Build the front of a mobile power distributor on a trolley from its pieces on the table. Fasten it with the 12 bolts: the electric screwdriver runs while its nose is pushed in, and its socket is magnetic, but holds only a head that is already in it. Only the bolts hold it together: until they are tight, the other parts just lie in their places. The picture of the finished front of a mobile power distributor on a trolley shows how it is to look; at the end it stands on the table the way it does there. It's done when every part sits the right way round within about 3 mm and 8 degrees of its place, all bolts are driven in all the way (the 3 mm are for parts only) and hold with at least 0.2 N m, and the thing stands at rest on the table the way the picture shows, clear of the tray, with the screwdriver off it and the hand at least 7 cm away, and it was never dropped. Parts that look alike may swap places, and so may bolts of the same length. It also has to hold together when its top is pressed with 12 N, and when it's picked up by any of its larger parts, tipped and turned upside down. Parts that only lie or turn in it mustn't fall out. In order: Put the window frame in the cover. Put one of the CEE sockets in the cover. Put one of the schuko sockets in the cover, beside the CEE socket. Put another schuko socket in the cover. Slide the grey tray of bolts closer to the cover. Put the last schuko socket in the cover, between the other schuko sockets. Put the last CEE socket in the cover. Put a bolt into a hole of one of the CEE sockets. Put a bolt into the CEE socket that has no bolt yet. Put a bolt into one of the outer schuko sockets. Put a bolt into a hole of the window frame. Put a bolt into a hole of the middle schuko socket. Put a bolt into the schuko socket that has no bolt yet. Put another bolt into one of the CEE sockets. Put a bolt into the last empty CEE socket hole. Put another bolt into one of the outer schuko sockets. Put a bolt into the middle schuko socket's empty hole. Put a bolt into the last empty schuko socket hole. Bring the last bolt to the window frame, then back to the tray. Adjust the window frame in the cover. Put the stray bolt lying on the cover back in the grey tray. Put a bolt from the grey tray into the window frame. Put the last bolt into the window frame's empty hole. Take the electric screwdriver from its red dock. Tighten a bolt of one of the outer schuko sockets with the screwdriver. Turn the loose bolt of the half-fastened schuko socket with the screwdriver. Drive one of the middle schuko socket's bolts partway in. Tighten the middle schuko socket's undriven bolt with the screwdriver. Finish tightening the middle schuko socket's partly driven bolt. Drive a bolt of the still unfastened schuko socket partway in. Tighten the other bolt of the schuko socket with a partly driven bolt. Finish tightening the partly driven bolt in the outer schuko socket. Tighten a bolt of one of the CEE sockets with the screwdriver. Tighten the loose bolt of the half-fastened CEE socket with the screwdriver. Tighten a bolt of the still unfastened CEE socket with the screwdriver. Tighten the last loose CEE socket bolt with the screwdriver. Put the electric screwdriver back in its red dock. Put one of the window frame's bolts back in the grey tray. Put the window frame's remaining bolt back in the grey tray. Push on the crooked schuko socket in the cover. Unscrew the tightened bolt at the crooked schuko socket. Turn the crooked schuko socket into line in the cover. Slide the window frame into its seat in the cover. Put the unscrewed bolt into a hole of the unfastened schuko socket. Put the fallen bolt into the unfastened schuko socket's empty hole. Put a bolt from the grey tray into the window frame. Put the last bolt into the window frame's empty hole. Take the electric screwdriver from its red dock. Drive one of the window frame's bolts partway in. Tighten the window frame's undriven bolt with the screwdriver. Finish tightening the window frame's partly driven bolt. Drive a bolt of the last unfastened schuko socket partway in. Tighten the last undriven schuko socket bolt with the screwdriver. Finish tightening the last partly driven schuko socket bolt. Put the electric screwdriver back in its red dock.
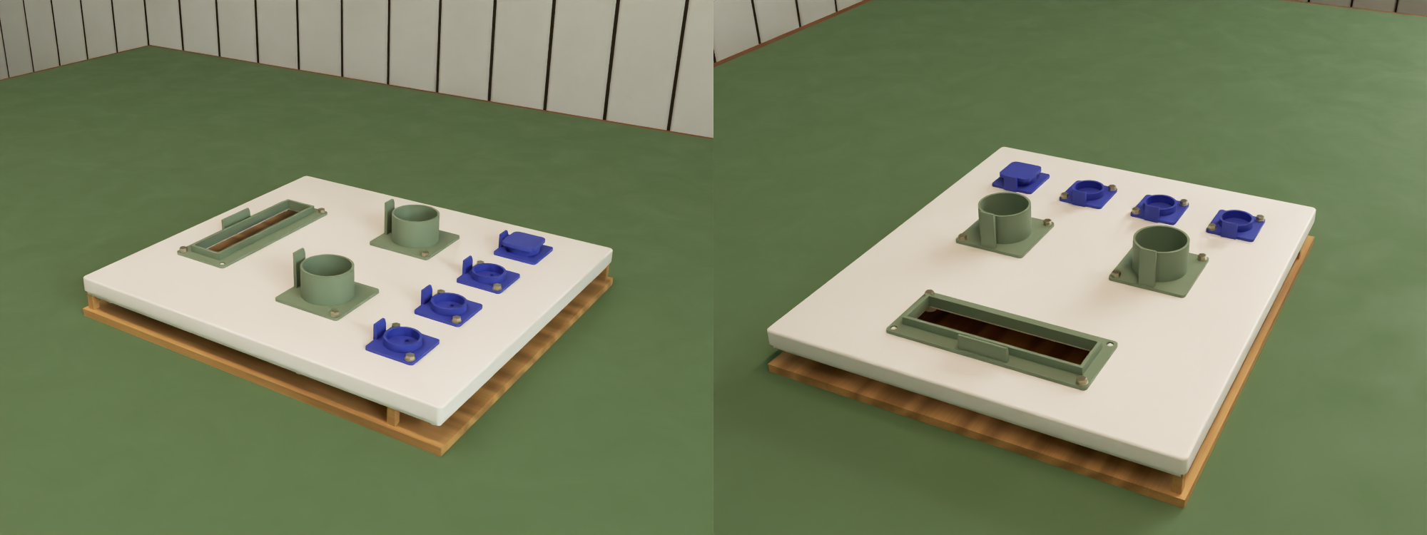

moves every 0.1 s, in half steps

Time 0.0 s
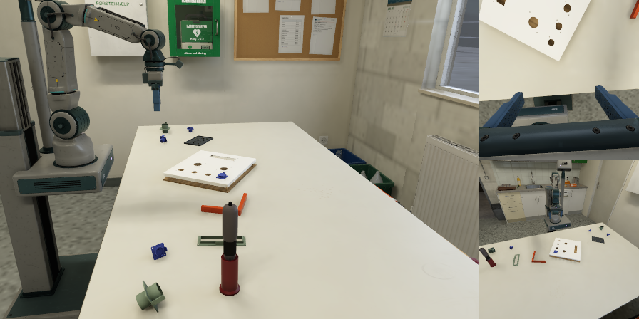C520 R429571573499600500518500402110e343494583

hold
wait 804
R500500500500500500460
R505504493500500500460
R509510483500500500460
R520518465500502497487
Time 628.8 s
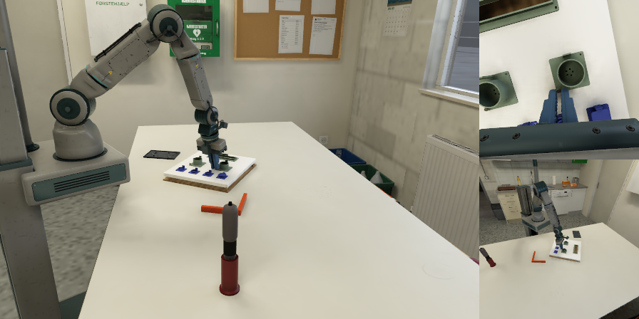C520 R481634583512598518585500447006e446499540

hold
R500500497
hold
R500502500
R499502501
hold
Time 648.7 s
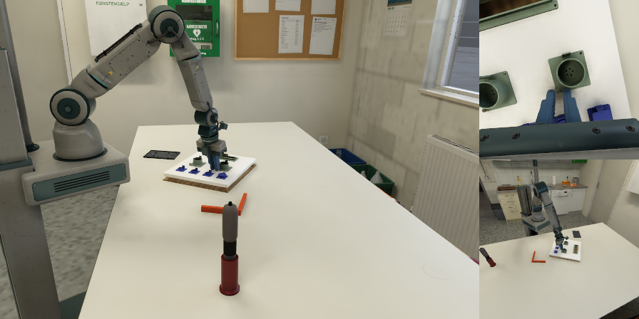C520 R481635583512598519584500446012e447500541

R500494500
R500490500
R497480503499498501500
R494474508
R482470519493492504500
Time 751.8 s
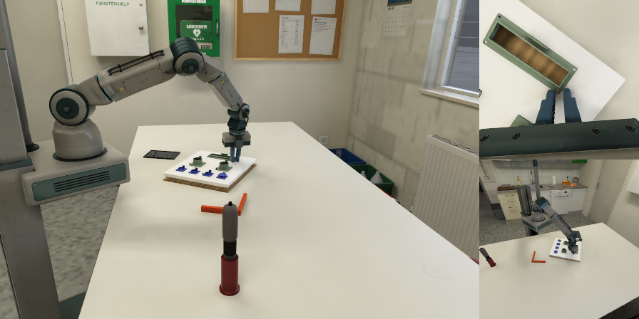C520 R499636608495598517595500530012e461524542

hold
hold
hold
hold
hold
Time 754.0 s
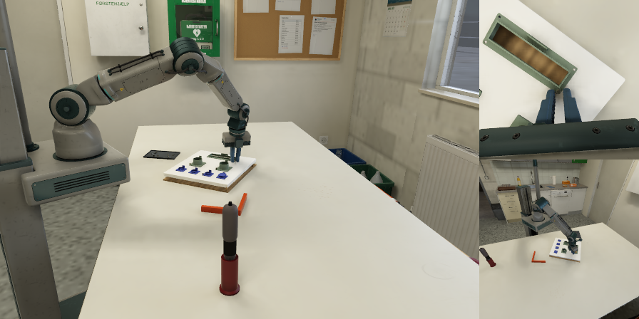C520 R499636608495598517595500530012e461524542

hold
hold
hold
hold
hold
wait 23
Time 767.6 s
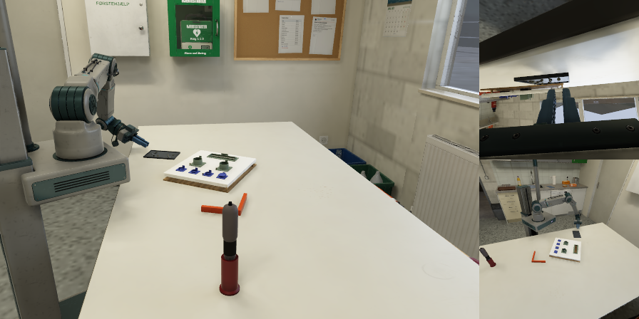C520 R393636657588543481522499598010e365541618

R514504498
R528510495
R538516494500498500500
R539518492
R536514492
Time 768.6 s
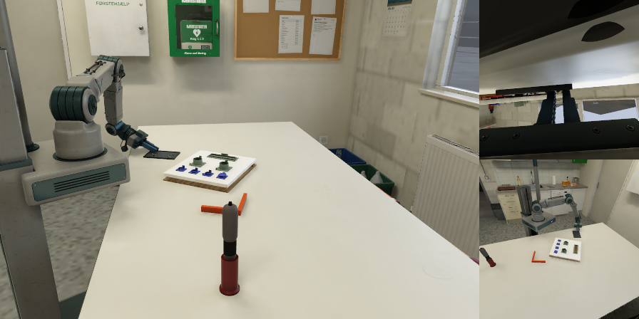C520 R405642655589543481521499598010e371542619

R501500499
hold
R500500500
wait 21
R500500500500500500490
hold
hold
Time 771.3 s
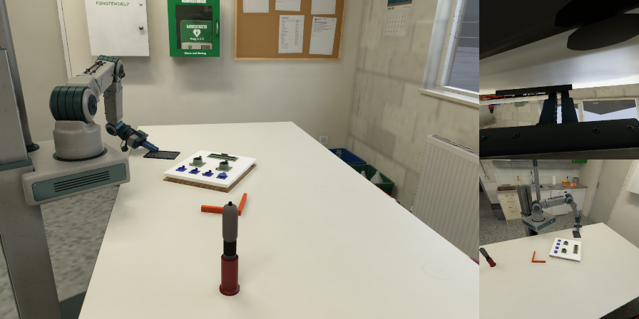C520 R405642655589543481521499598006e371542619

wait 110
R500496500
R499492499
R503486494500502503500e514484498
R506480489501508504500
R515478472504518510500
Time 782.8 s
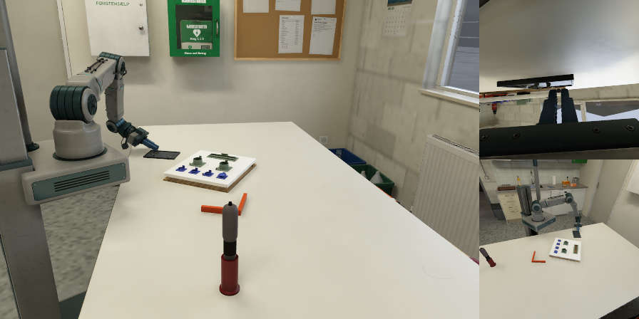C520 R406639653587545478525499597006e373539619

R520478454508530517500
R531482433512546525500
R537488419514556530500
R542492410519562532500
R543490408523566531500
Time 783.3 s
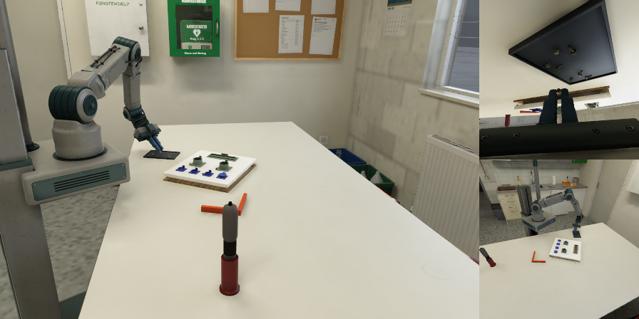C520 R415635634558567453564498577006e392525612

R545490410527566529500
R543490414530566527500
R543490417533566521500
R541492421535566517500e587438406
R541492424538566514500
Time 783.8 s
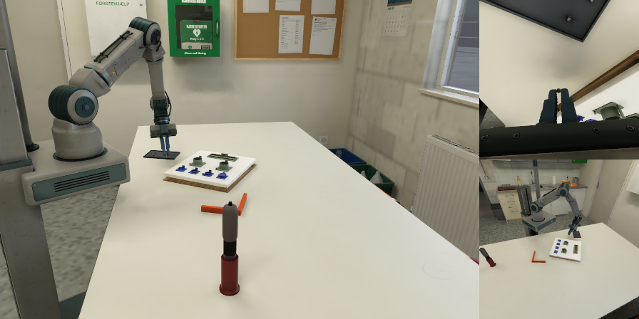C520 R426632613515588455596498527006e416507593

R543490425539566510500
R545488425539566504500
R548488423537564499500
R551488423537564493500
R551488426537564490500
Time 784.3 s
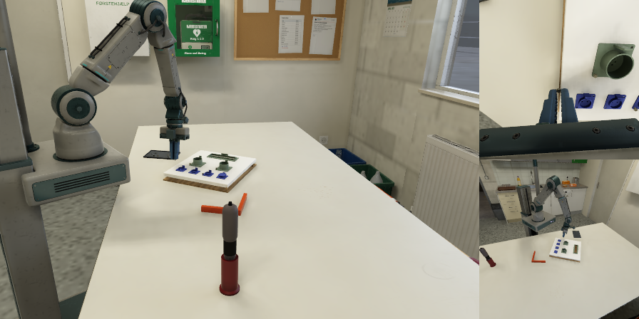C520 R439629593498599486595498469006e427493567

R554486429536564486500
R558486427533562483500
R555492433529556481500
R549502441523550481500
R537512458516538485500
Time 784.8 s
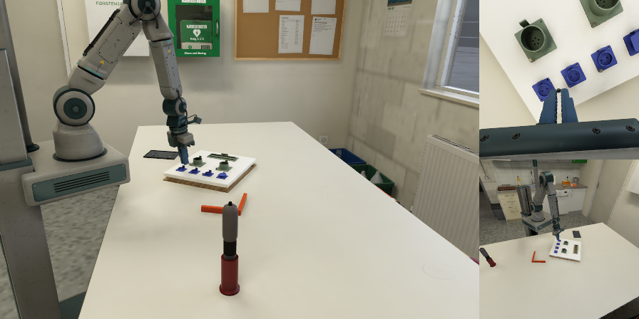C520 R452628576512599511567500426006e426485554

R524520473509524489500
R513522485505512493500
R505520493
R501512499
hold
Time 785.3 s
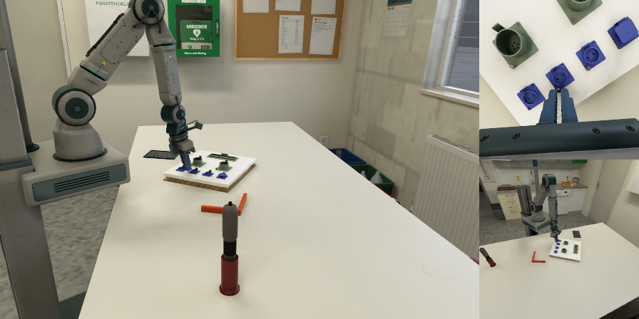C520 R455632573517598513561500421006e428489559

hold
hold
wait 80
R499504501500500503500
R497508500498500504500
R499508499
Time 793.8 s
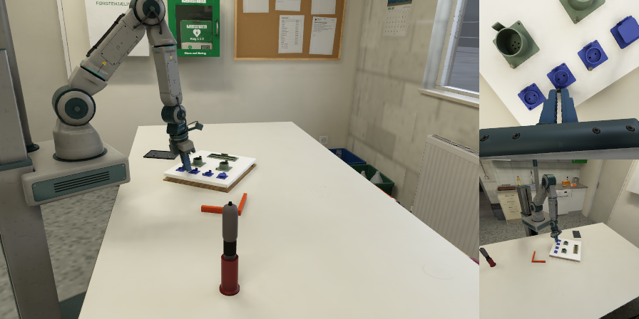C520 R455633574516598513561500421006e429489558

R499506499
R500504500
R500504500
R500504500
hold
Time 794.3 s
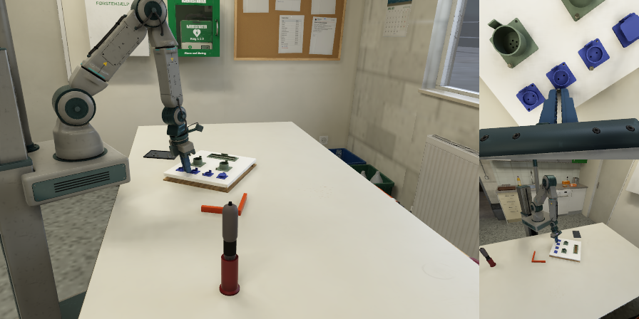C520 R455634573515598512561500421006e429490559

hold
R499500501
hold
R500500500
hold
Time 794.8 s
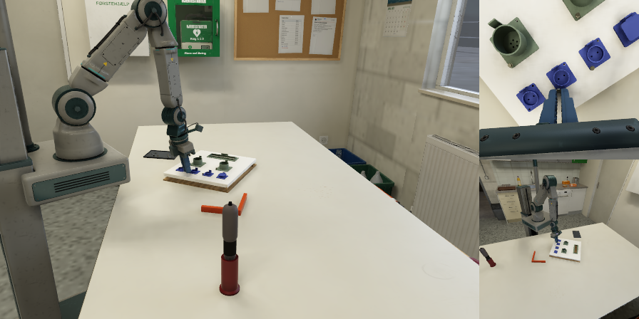C520 R454634574515598512561500421006e429490560

R501502501
hold
hold
hold
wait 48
R501502499
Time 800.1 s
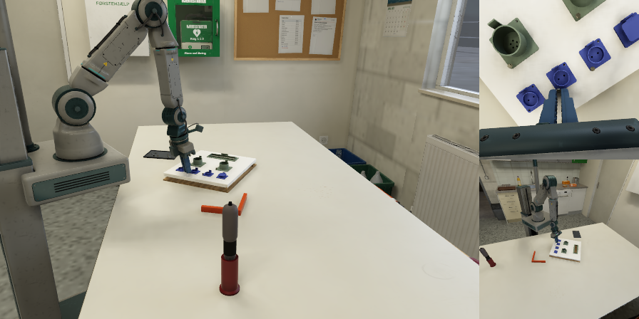C520 R455635574515598512561500421006e430491560

R500504497
hold
R500502500
R501502501
hold
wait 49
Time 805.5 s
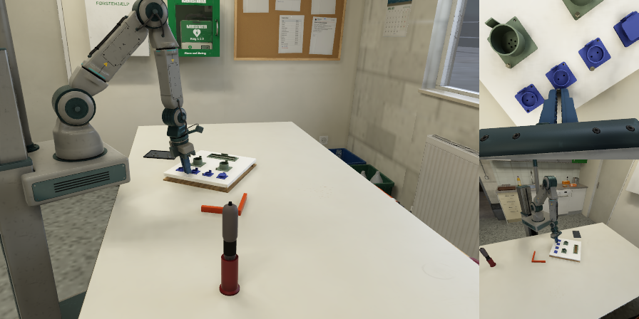C520 R455635573515598512561500421006e430491560

hold
hold
hold
R500502500500500500515
R500502500500500500506
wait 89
R500498500
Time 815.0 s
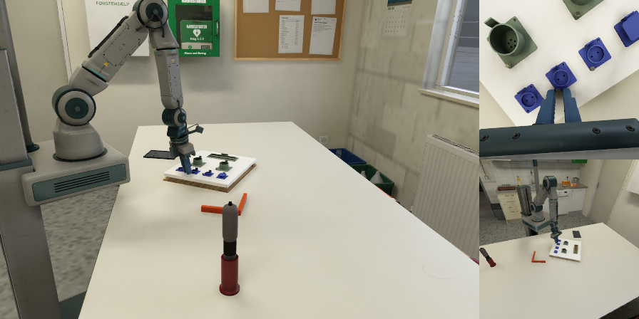C520 R455635573515598512561500421012e430491560

R500494500
R500488500
R497480503499502501500
R495472507497504503500
R489466521493506510500
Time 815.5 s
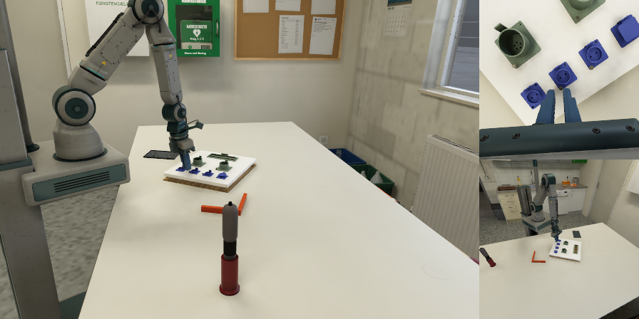C520 R454631575514598510560500420012e427488558

R479464539488512517500
R468466560483518526500
R456474579479524536500
R451484591477526540500
R447492598478526544500
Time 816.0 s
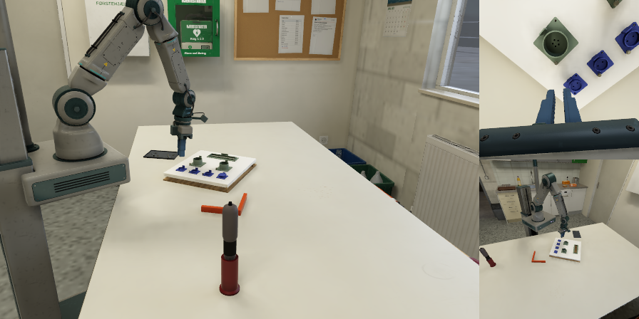C520 R444624593487599493544500410012e426488559

R445498603480528546500
R446500601483528546500
R449504601484528547500e553580546
R449504601487528548500
R451508600491528549500
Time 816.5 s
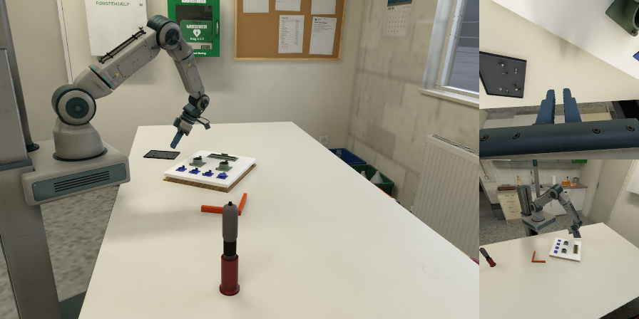C520 R431624619445583488520499402012e438506572

R451512603492528548500
R453518603495528548500
R456526600498526545500
R460532586500524541500
R466536569500520533500
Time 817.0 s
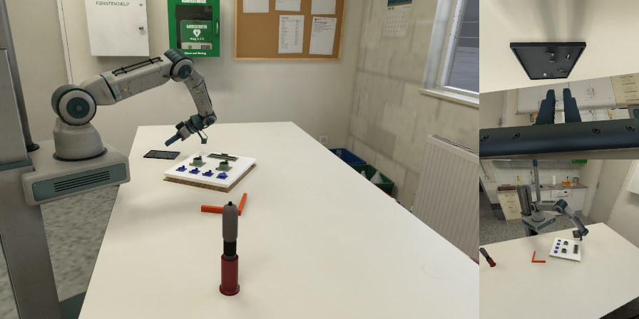C520 R420629642418557500500499400012e446534582

R477534546502514523500
R488528525502508511500
R494516511501504504500
hold
hold
hold
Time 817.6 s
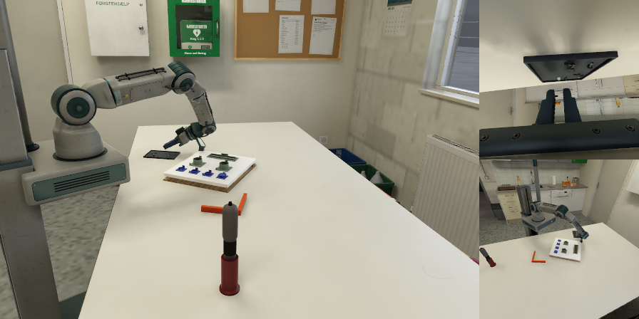C520 R416635649412548506493499400012e447546585

hold
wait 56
R497502500
R492504500
R482508501
R469514502500498500500
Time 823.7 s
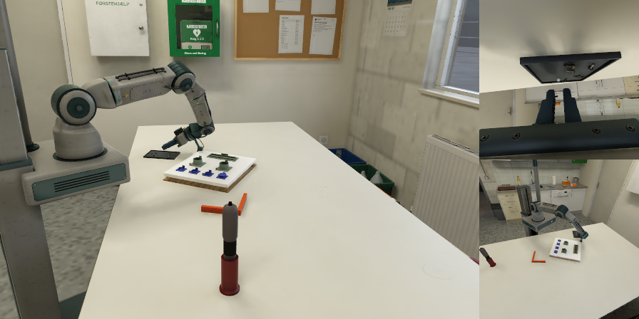C520 R414636649412548506493499400012e447546585

R459520503
R460520504500498500500
R466516501500498500500
R476514500
R482512501
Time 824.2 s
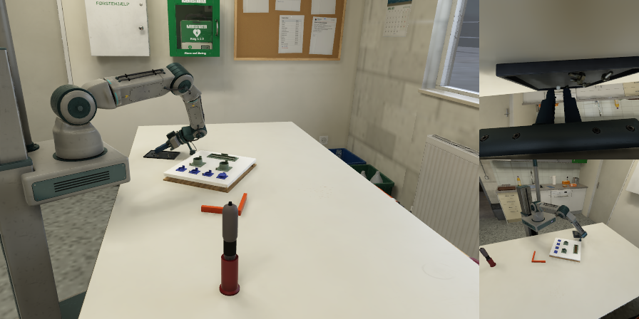C520 R405641650412548504495499400012e445547588

R490508501
R493504501
hold
hold
hold
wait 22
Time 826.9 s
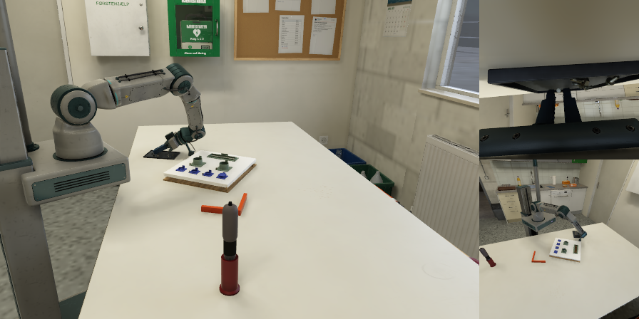C520 R404642650412548504495499400012e445548589

R500500500500500500488
hold
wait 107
R500498500
R500494500
R502486496
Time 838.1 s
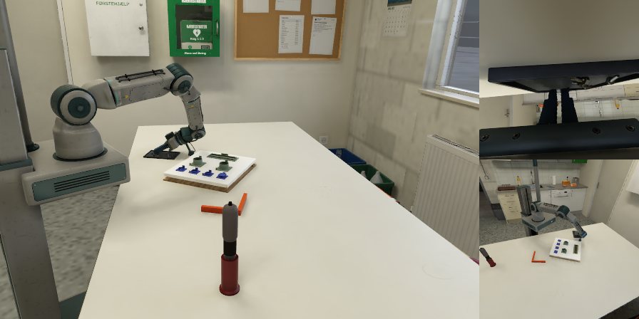C520 R404641650412548504495499400006e445548589

R506480489500498494500
R512476475499498487500
R520476454498496477500
R530478432500494467500e497404465
R537484414499492457500
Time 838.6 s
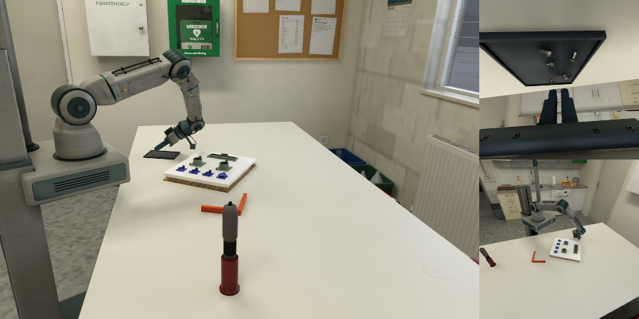C520 R408636641420560502497500400006e444532584

R545488401499492452500
R548488399501492448500
R551488399501492448500
R552486400501492448500
R555484400501492448500
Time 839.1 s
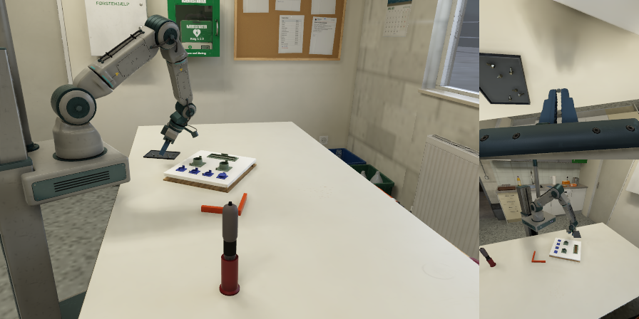C520 R420633615455589499503500400006e434503573

R555482400502492446500
R555482400502492446500
R553484402502492446500
R549488409503492451500
R544494418503494456500
